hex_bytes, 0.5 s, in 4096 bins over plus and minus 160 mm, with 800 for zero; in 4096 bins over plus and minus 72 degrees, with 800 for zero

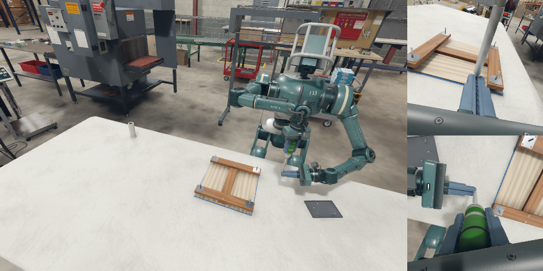R 428 562 728, 0 100 -1, -99 0 -17, 31. L 439 715 724, -93 23 27, 27 -1 96, 2. Base. Camera 1595, 2 56 82, 100 -4 0

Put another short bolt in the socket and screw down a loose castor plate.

7FC8017FD7F97F89EAFFF800800800800800800FFF800800800
